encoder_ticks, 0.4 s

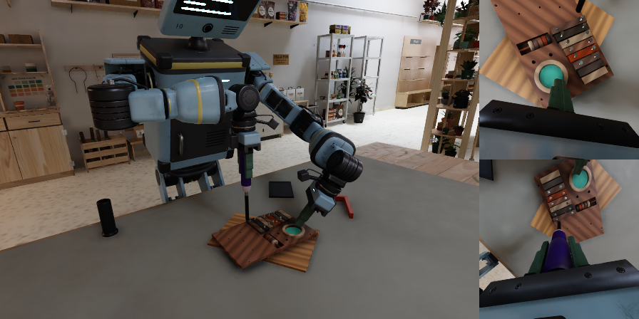R joints 106 21 -90 106 -95 90 6, 426 -42 198, 1 1 -100, 98 -19 1, 35. L joints 79 12 -63 50 86 -89 -101, 533 72 44, -34 -41 -84, -76 64 0, 0. Torso joints 456. Base. Camera 1022 -445 472, -80 51 -31, 55 83 -3
3249,2291,1029,3256,964,3067,2113,35,2942,2188,1335,2613,3030,1038,904,0,456,0,0,2048

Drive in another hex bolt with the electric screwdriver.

3251,2291,1031,3254,966,3068,2112,20,2937,2185,1331,2606,3024,1043,901,0,456,0,0,2048
